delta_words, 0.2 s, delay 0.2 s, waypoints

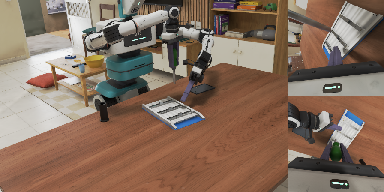R 118 480 1540, 1 100 -1, -62 0 -79, 35. L 156 655 1486, -51 67 -53, 4 64 77, 0. Base. Camera 722, -3 39 92, 100 7 0

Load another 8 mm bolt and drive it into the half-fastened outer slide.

R right 6 up 16 away 37 tipaway 0 close 35 L right 12 down 2 away 38 tipnear 8 cw 22 tipright 17 open 7 B500500500
